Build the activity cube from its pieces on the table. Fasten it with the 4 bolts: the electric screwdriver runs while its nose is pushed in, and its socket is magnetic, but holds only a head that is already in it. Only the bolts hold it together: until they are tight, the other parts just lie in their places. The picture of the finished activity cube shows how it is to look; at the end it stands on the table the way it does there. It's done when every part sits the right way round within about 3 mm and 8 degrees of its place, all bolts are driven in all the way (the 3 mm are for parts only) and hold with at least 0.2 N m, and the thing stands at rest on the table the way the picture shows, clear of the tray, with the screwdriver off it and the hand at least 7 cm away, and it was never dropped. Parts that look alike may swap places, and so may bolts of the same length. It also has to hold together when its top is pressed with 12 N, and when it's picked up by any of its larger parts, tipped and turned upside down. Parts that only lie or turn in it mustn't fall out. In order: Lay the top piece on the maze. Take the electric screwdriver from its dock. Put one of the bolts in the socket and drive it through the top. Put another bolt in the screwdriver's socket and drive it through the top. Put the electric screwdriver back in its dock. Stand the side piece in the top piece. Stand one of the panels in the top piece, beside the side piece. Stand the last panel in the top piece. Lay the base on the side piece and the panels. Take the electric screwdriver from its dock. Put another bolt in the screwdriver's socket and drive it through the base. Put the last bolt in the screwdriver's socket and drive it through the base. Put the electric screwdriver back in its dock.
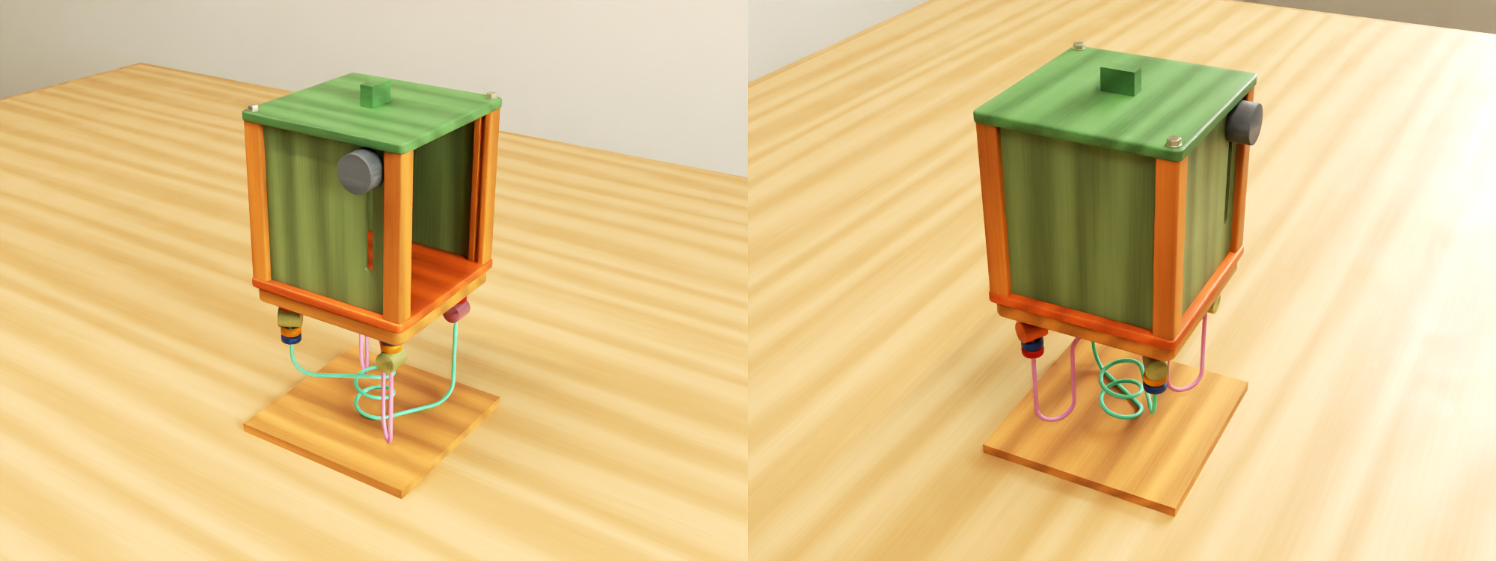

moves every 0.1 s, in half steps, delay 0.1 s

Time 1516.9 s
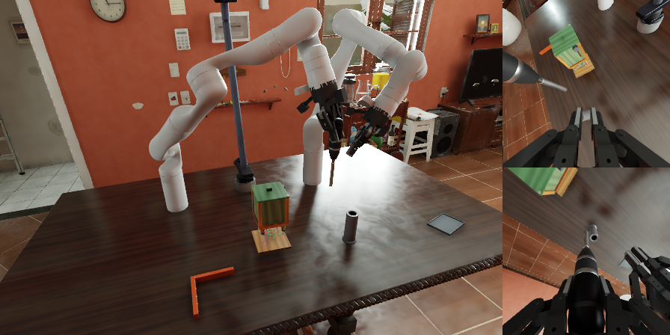C526 R559574441528594479559500580036e465533448 L578594462445582485524532592012e591497537

R571558487499496498500 L589476509493524475500
R557564490499496498500 L571482508496520480500
R543570494 L551488506498514486500
R528570494 L528492503498508490500
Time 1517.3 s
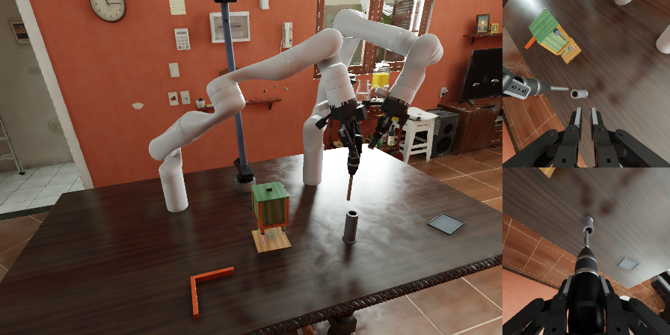C526 R573587438529593480557500582036e478543451 L595590464456589489542532585012e592498537

R516572497e501536467
R506572499
R498572501 L502500499502500499500
R497572503
